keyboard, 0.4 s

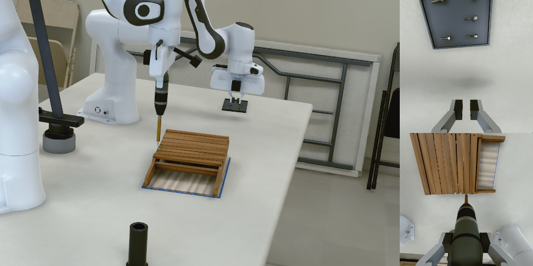R -70 475 1725, 0 100 0, -14 0 -99, 37. L 188 681 2284, -2 100 -3, 98 1 -19, 10. Camera 751, 3 34 94, 100 -8 0

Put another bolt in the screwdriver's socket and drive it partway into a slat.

R> x35 L> d13 f18 w77 e42 l1
